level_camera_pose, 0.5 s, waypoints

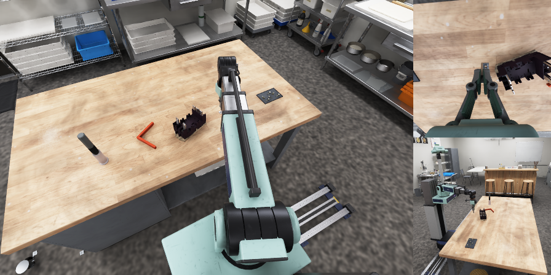R 83 702 693, 1 100 0, -91 1 -42, 4. Base. Camera 899, 0 82 58, 100 0 0
R521675423501600500409501458004 B500500500

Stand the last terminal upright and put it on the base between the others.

R475654415500600500427500432000
